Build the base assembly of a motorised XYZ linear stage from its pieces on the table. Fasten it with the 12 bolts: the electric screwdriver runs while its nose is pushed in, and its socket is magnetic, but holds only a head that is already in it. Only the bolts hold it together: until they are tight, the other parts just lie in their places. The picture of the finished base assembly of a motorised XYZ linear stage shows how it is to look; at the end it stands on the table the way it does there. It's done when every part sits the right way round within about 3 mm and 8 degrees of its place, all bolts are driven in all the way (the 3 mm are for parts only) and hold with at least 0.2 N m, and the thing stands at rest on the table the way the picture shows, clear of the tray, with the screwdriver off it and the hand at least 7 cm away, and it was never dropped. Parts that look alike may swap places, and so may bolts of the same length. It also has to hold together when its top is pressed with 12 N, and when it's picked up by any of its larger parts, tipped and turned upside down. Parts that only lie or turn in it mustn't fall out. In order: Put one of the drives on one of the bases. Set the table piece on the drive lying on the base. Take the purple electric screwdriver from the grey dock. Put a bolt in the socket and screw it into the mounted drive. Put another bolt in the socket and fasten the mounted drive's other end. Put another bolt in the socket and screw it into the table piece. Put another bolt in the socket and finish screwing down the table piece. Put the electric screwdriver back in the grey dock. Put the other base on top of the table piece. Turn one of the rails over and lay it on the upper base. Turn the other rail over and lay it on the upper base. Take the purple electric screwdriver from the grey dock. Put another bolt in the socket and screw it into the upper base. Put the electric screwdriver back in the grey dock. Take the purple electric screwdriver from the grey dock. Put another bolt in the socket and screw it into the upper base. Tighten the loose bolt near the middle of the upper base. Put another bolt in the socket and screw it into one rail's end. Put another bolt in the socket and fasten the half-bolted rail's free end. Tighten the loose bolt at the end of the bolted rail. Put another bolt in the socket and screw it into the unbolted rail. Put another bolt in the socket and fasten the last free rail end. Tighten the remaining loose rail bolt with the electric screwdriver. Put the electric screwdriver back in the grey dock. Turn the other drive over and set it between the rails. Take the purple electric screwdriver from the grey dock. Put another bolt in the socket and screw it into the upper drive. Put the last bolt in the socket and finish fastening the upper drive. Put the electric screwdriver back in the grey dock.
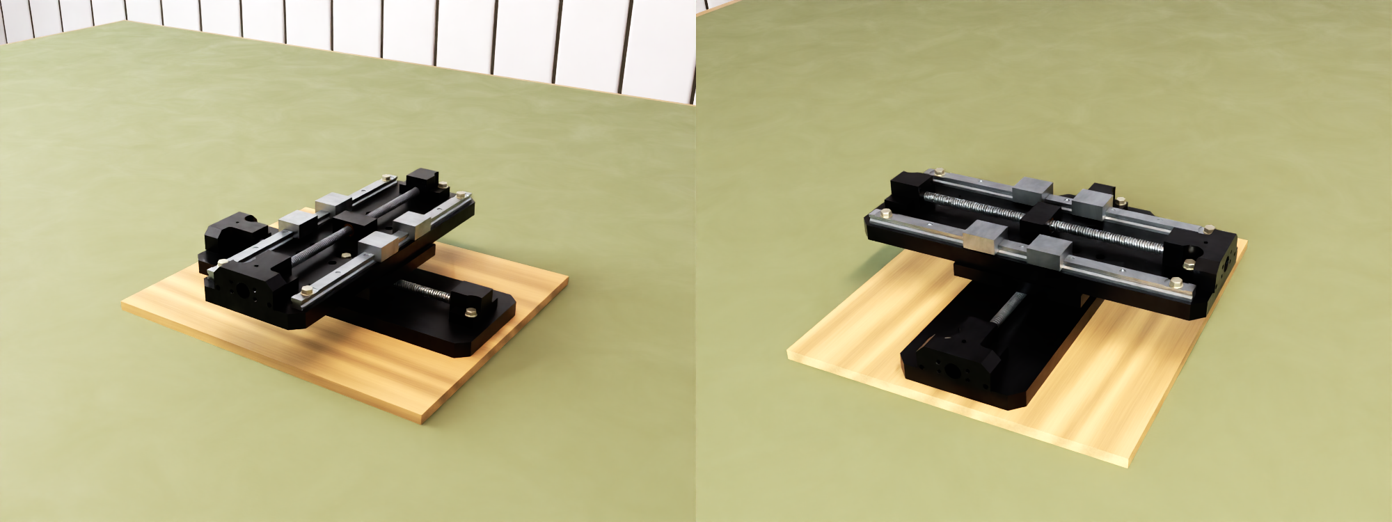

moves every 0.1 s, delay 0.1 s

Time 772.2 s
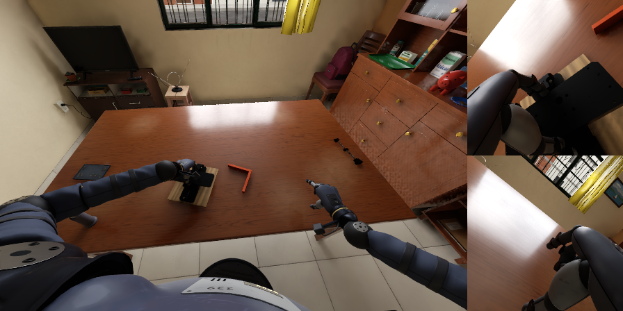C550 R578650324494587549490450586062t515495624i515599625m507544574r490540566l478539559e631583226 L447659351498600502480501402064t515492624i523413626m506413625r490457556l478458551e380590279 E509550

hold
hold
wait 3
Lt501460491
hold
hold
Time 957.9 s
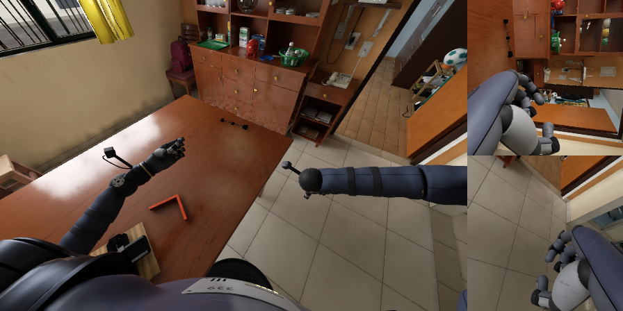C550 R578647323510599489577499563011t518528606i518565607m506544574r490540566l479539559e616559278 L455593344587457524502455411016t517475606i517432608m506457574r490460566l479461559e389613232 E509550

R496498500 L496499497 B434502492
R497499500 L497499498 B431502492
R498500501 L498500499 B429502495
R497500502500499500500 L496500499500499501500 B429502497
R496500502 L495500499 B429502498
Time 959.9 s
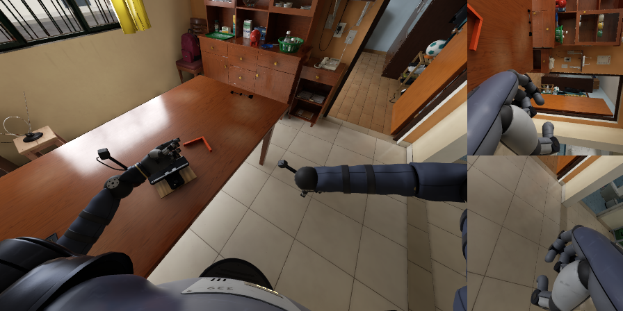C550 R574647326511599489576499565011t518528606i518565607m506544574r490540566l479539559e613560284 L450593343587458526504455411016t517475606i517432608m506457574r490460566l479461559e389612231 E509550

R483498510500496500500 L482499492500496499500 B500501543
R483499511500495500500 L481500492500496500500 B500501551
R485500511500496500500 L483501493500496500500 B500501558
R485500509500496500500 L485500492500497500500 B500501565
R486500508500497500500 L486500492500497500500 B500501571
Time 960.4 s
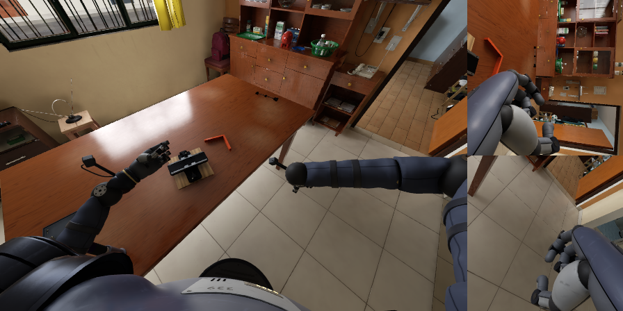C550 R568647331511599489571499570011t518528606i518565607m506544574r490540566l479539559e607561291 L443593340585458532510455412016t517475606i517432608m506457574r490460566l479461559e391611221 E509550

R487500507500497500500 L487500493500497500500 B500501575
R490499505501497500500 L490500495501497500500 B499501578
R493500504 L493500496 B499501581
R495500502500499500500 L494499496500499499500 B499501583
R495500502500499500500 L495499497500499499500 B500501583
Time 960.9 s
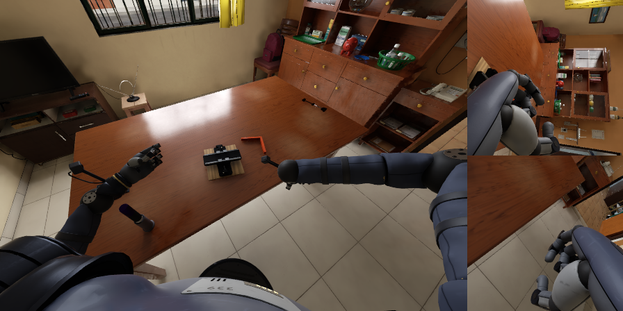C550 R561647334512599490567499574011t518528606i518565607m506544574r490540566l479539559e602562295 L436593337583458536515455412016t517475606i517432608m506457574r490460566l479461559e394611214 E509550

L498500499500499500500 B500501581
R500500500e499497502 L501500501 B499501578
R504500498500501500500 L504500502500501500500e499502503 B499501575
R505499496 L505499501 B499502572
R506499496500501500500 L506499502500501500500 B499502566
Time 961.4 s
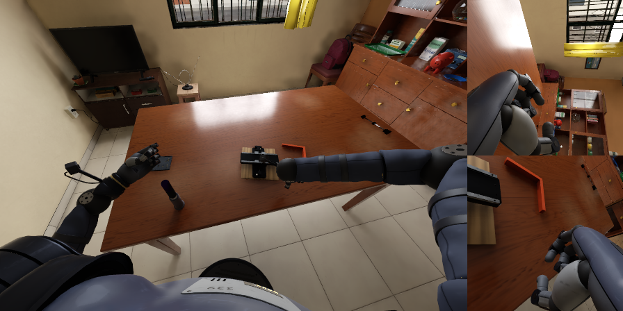C550 R560646335512599490567499575011t518528606i518565607m506544574r490540566l479539559e601560296 L435592336583458537516455412016t517475606i517432608m506457574r490460566l479461559e393611214 E509550

R509501494500502500500 L509500505500502500500 B499502559
R512500494500503500500 L512500506500503500500 B499502552
R513500493500503500500 L513500507500503500500 B499502543
R514500491500504500500 L515500507500504500500 B499502535
R515500490500504500500 L516499507500504500500 B499502526
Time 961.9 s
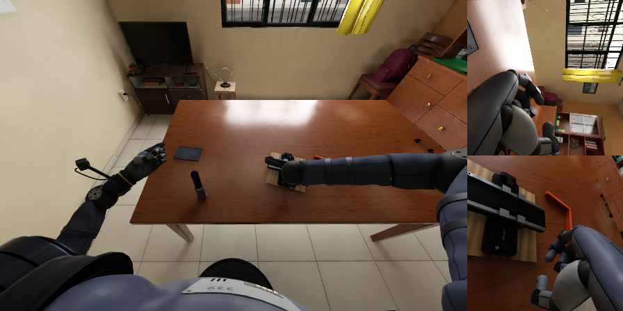C550 R565647332512599490570499572011t518528606i518565607m506544574r490540566l479539559e607560290 L440592339584457533512455412016t517475606i517432608m506457574r490460566l479461559e393612222 E509550

R516500490500504500500 L517500507500504500500 B499502517
R517500489500504500500 L518500507500504500500
R516500489500504500500 L518500507500504501500
R513500491500503500500 L515499506500503501500
R508500494500502500500 L509500503500502500500
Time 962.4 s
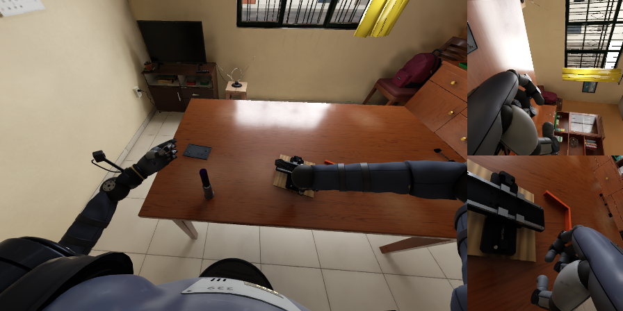C550 R573647327511599489575499566011t518528606i518565607m506544574r490540566l479539559e613560284 L449592343586457527505455411016t517475606i517432608m506457574r490460566l479461559e391613230 E509550

R503500497 L504500501
R501500499
hold
hold
L500500500
hold
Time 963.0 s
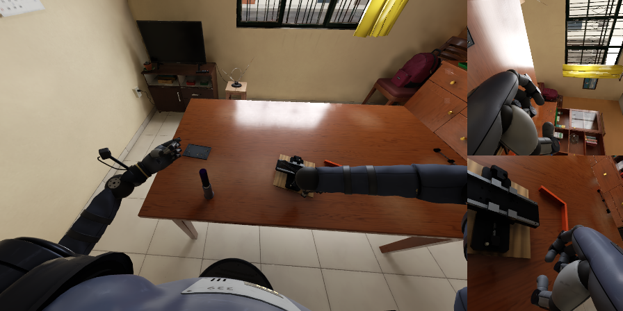C550 R576647325511599489576499565011t518528606i518565607m506544574r490540566l479539559e615560283 L452592344587457525504455411016t517475606i517432608m506457574r490460566l479461559e390613233 E509550

B500500500
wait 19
Rt502501501i500501500
Rt520511503i500505500m499502507r500500503l500500501
Rt540528498i502509499m499508518r499502512l499501506
Rt545544486i504512498m498526531r497517529l496507517
Rt529553472m499534528r497532533l492518524
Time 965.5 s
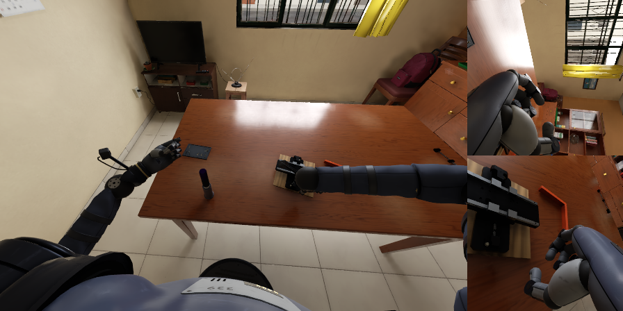C550 R575647325511599489576499565005t538538610i518570607m506546582r490540570l478539561e615560283 L452592344587457525504455411016t517475606i517432608m506457574r490460566l479461559e390613233 E509550

Rt506543474i503507498m499527517r498531525l493525522
Rt497524484i502503499m501514506r499521509l493522515
Rm500508502r500511503l494511506
Rt498503498l497506502
Rt498501501m500504500l499502501
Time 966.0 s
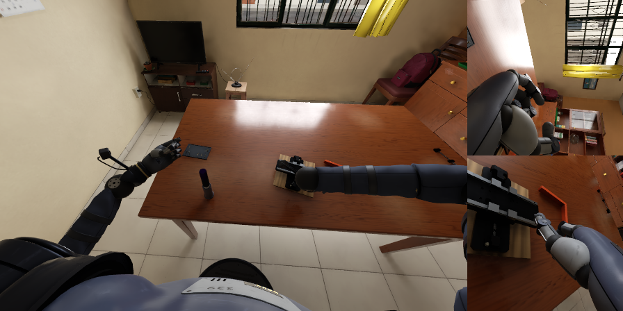C550 R575647325511599489576499565000t566593581i523580605m504579611r487574604l470565590e615560283 L452592344587457525504455411016t517475606i517432608m506457574r490460566l479461559e390613233 E509550

Rt499501500
hold
hold
Rt500500499
hold
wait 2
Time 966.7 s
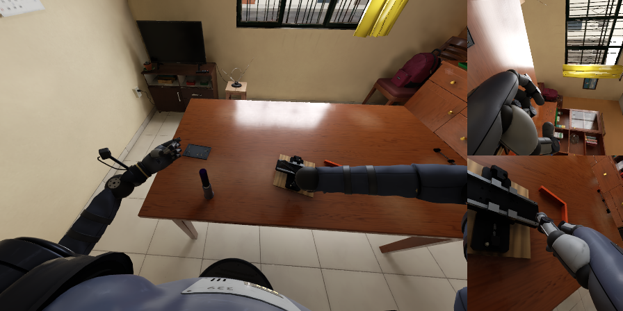C550 R575647325511599489576499565000t564595580i523580605m504584611r487578605l468568591e615560283 L452592344587457525504455411016t517475606i517432608m506457574r490460566l479461559e390613233 E509550

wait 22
R491496503499497505500
R474490508497492515500
R462485512497488522500
R457484513498487525500e506493494
R457487513500488526500
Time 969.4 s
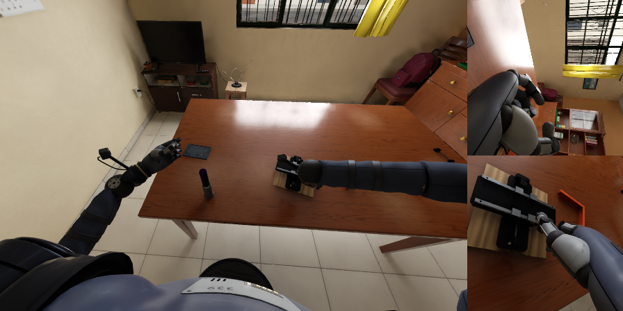C550 R565643328494599486568514572000t564595580i523580605m504584611r487578605l468568591e616559281 L452592344587457525504455411016t517475606i517432608m506457574r490460566l479461559e390613233 E509550

R457491513501491527500
R458495512503493528500
R459498512505494529500e503514493
R460500512507495529500
R460501512508496528500
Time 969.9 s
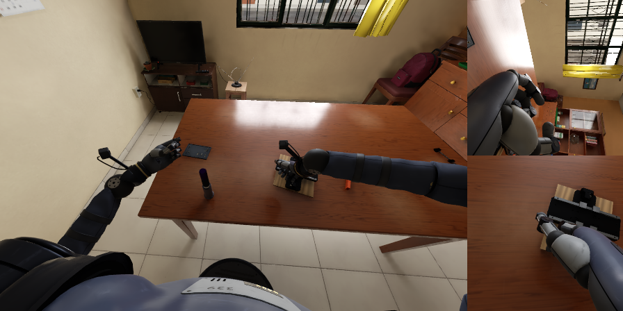C550 R543638334455588484544538582000t564595580i523580605m504584611r487578605l468568591e619561278 L452592344587457525504455411016t517475606i517432608m506457574r490460566l479461559e390613233 E509550

R461502511509497528500
R461501510510497528500
R462501510511497527500
R462501510513496526500
R462501510514495526500
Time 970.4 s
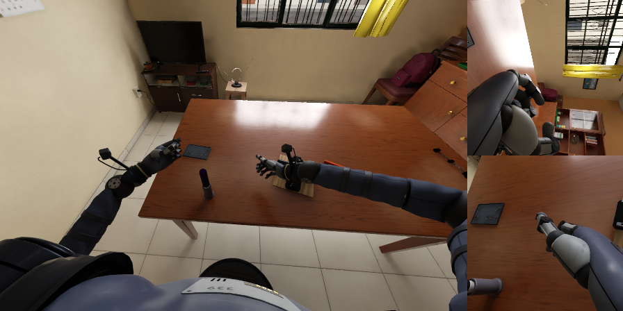C550 R520638340418557489516540590000t564595580i523580605m504584611r487578605l468568591e616576277 L452593344587457525504455411016t517475606i517432608m506457574r490460566l479461559e391613233 E509550

R462499511514494525500
R462498512515493524500e467520521
R461497513516492523500
R463498510515491520500
R467497509514492517500
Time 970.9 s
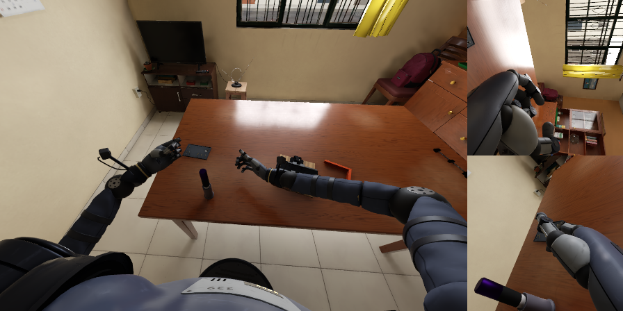C550 R497635346402514486488513598000t564595580i523580605m504584611r487578605l468568591e600587286 L452592344587457525504455411016t517475606i517432608m506457574r490460566l479461559e391613233 E509550

R474498506511494514500
R483499504507496510500
R492499503504498505500
hold
R500500500
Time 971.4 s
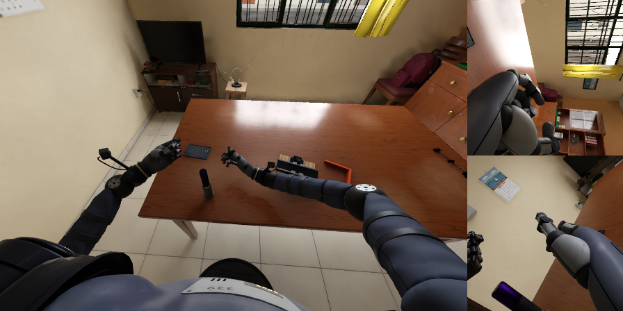C550 R485634349403496476476492597000t564595580i523580605m504584611r487578605l468568591e583595291 L452592344587457525504455411016t517475606i517432608m506457574r490460566l479461559e391613233 E509550

R500501500500500500500
R500500500
hold
hold
hold
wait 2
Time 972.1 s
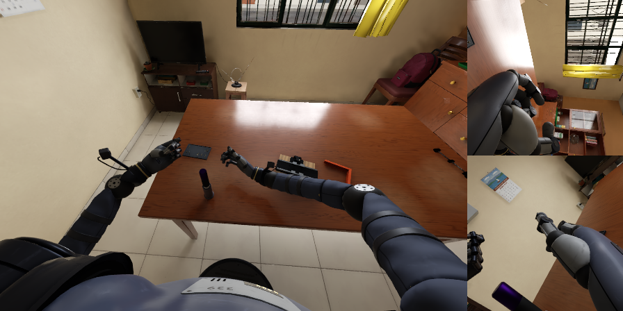C550 R485634349403496476476492597000t564595580i523580605m504584611r487578605l468568591e582595291 L452592344587457525504455411016t517475606i517432608m506457574r490460566l479461559e391613233 E509550

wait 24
R496500498
R485500494
R474499490
R468499488
R468499488
R470499487e487507500
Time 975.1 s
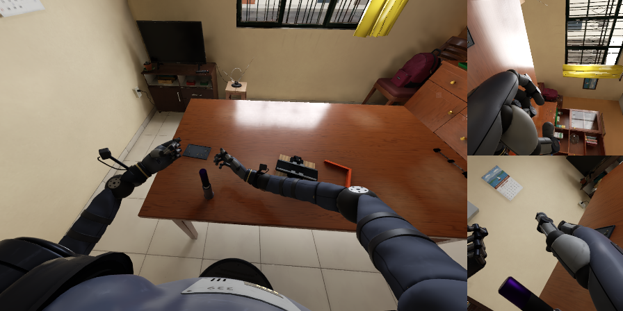C550 R476633345403495476476492597000t564595580i523580605m504584611r487578605l468568591e578598291 L452592344587457525504455411016t517475606i517432608m506457574r490460566l479461559e391613233 E509550

R474498486
R478498485
R483499485
R487500485
R489500485
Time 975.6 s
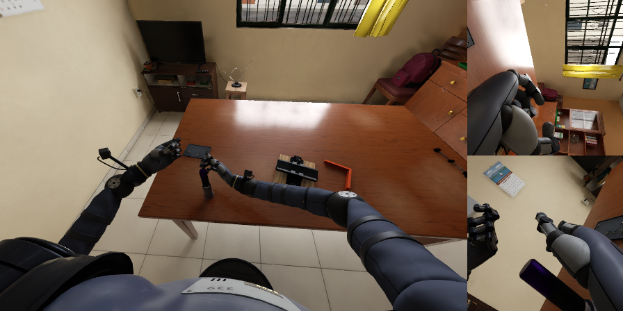C550 R463632338403496476476492597000t564595580i523580605m504584611r487578605l468568591e574602289 L452592344587457525504455411016t517475606i517432608m506457574r490460566l479461559e390613233 E509550

R490500485
R491500485
R492500487
R493500489
R496500493
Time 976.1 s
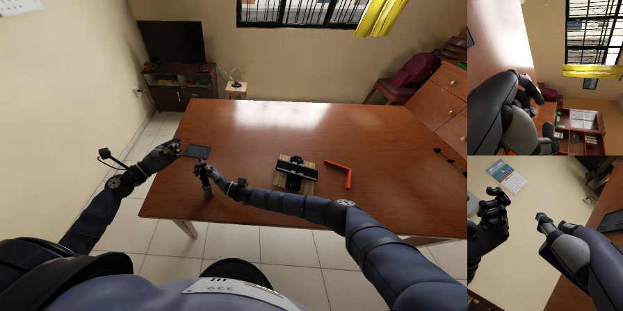C550 R457633330403496476476492597000t564595580i523580605m504584611r487578605l468568591e573607285 L452592344587457525504455411016t517475606i517432608m506457574r490460566l479461559e390613233 E509550

R498500495
hold
R499500499
hold
hold
hold
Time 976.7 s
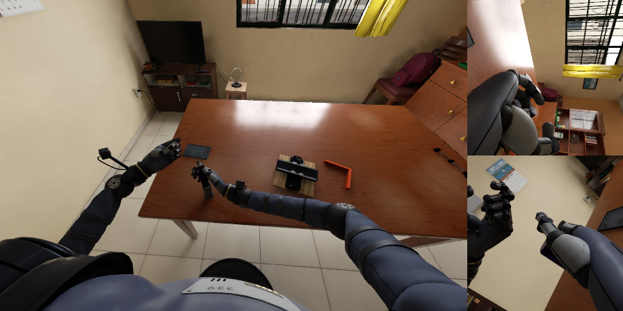C550 R456632328403495476477492597000t564595579i523580605m504584611r487578605l468568591e573608284 L452592344587457525504455411016t517475606i517432608m506457574r490460566l479461559e390613233 E509550

Ri499493497m500492497r500492497l501495497
Ri499478483m500475481r501477482l502483484
Ri500495496m500494496r500495496l501496496
Ri500497498m501496497r500497498l501498498
Ri500497497m501497497r500497497l501498498
Ri500495497m500495496r500496497l500497498
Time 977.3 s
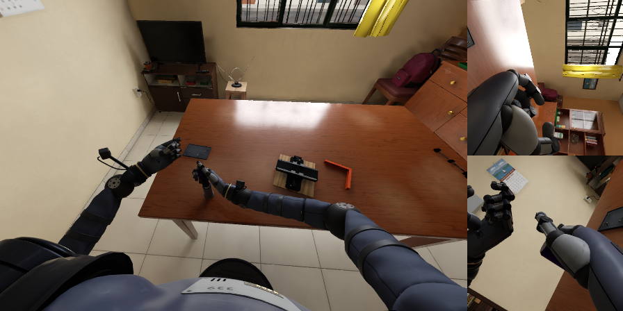C550 R456632328403495476476491597000t565595579i523568598m505570603r488566598l470560585e573608284 L452592344587457525504455411016t517475606i517432608m506457574r490460566l479461559e390613233 E509550

Ri500495496m500495496r500495496l500497497
Ri500496496m500495495r500496496l500497497
Rm500496496r500496496
Rm500497497
Ri500497497m500497497r500498497
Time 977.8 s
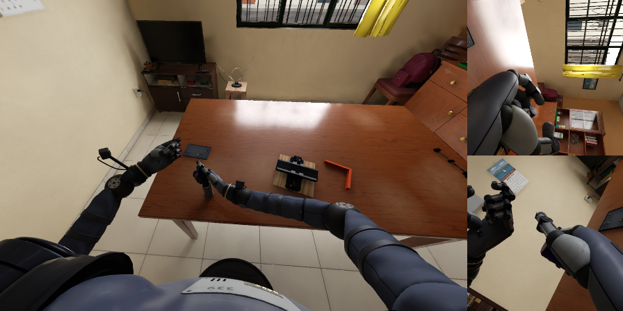C550 R456632328403495476476491597000t565595579i522561592m505561595r488557590l470557583e573608284 L452592344587457525504455411016t517475606i517432608m506457574r490460566l479461559e391613233 E509550

Rm500497497r500498497
Rm500497497r500498497
Ri500497497m500497497r500498497
Rm500498497
Rm500498497r500498497
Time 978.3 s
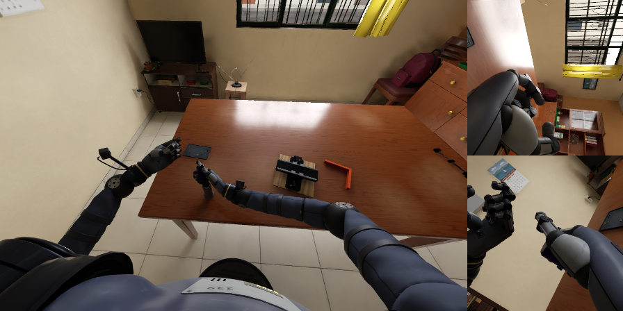C550 R456632328403495475476491597000t566595579i523560591m505557590r488555587l470556583e573608284 L452592344587457525504455411016t517475606i517432608m506457574r490460566l479461559e391613233 E509550

Rm500498497
Ri500497497m500498497r500498497
Rm500498496
Rr500498497
Rm500498496
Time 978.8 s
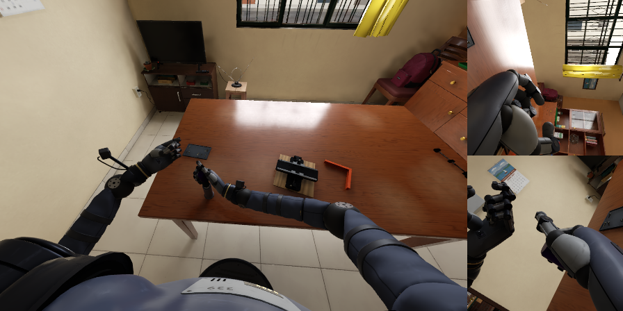C550 R456632328403494475476491597000t566595579i523558591m505555588r488553586l470556582e572608284 L452592344587457525504455411016t517475606i517432608m506457574r490460566l479461559e391613233 E509550

R502500500i499497497r500498497
R502495499
R502488499m500498496r500498497
R503475500i500497497l500499499
R503466502m500498496r500498497
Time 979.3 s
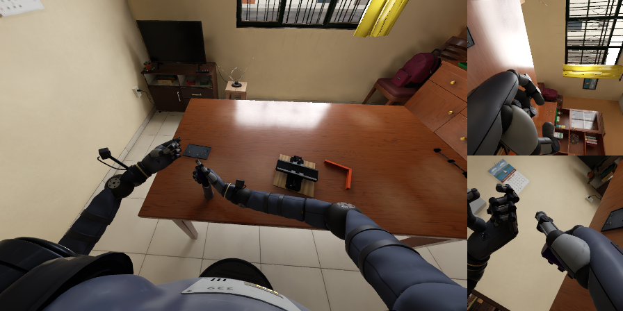C550 R456630327403494475476492597000t565595579i522557590m505554588r488552585l470555582e573608284 L452592344587457525504455411016t517475606i517432608m506457574r490460566l479461559e391613232 E509550

R502461503
R502462503i500497497m500498496l501499499
R503466502r500498497
R503471501m500498496l500499499
R503478501i501498496l500499499
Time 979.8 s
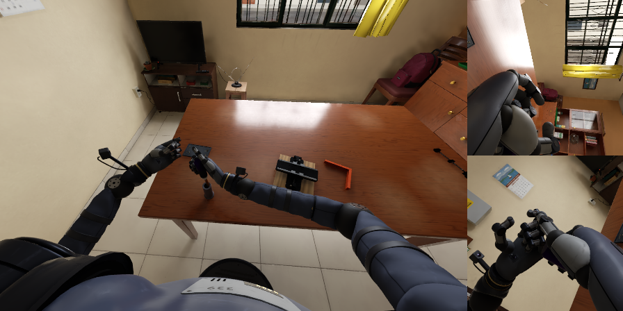C550 R456611327403494476476492597000t566595579i522554589m505552586r488549584l471554581e579606283 L452592344587457525504455411016t517475606i517432608m506457574r490460566l479461559e391613233 E509550

R502485500i500498496m500498496r500499497l500499499
R500493500r500499497l500499499
R500497500501500499500i500498497r500499497l500499499
Ri500498496m500498496r500499497l500499499
Rr500499497l500499499
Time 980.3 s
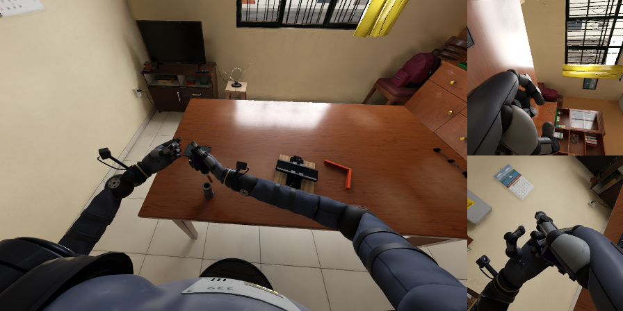C550 R456606328403496476477491597000t566595579i522553588m505549585r488548581l470553580e580607282 L452592344587457525504455411016t517475606i517432608m506457574r490460566l479461559e391613233 E509550

Ri500498496r500499497l500499499
Ri500498496r500499497l500499499
Rm500499496r500499497l500499499
Ri500498496r500499497l500499499
Rm500499496r500499497l500499499
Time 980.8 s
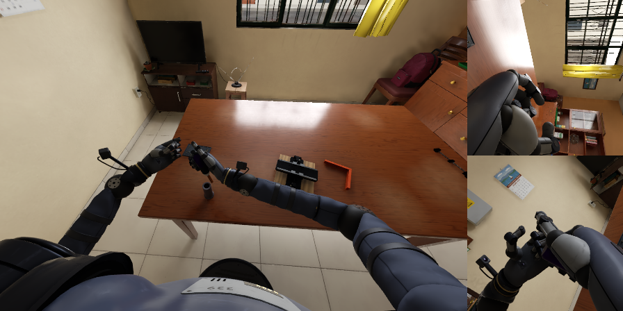C550 R456606328403496476477491597000t566595579i522551588m505548584r488546580l470551578e580607282 L452592344587457525504455411016t517475606i517432608m506457574r490460566l479461559e390613233 E509550

Ri500498496m500499496r500499497
Rl501499499
Ri500498496m500499496r500499497
Rl500499499
Rm500499495
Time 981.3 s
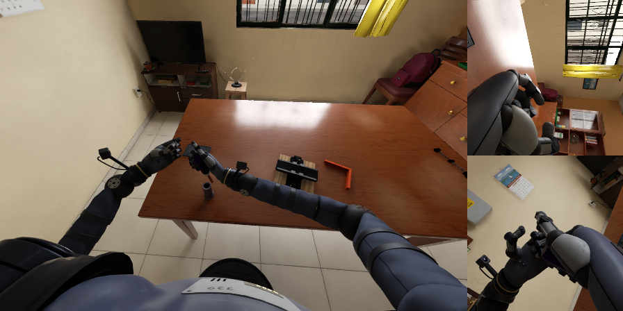C550 R456606328403496476477491597000t566595579i522550588m505547584r488545580l471550578e580607282 L452592344587457525504455411016t517475606i517432608m506457574r490460566l479461559e390613233 E509550

Ri500498495r500499496l500499499
Rm500499495
Rl500499499
Rm500499495r500499496
Ri500498495l500499499
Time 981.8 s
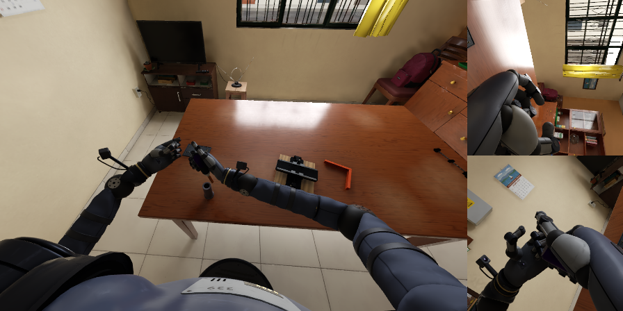C550 R456606328403496476477491597000t566595578i522549587m505546583r488544579l471549577e580607282 L452592344587457525504455411016t517475606i517432608m506457574r490460566l479461559e390613233 E509550

hold
Rm500499495r500499496
Ri500498495l500499499
hold
Rm500499495
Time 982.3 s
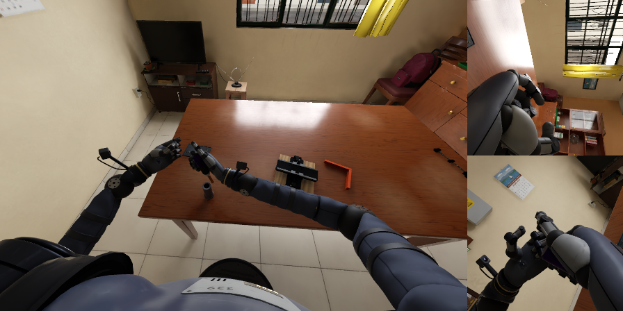C550 R456606328403496476477491597000t565595579i522548587m505544582r488542578l471548576e580607282 L452592344587457525504455411016t517475606i517432608m506457574r490460566l479461559e390613233 E509550

Rl500499499
hold
Ri500498495m500499494r500499496
Rl500499498
hold
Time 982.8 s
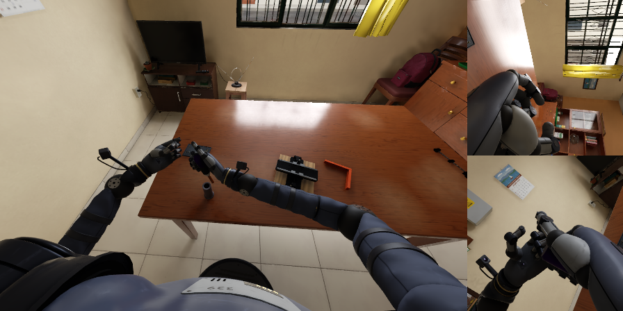C550 R456606328403496476477491597000t565596579i522547587m505544582r488542578l471547576e580607282 L452592344587457525504455411016t517475606i517432608m506457574r490460566l479461559e390613233 E509550

Ri500499494r500500496
Ri500499494
hold
Rr500500496
Ri500499494
hold
hold
Rm500500494
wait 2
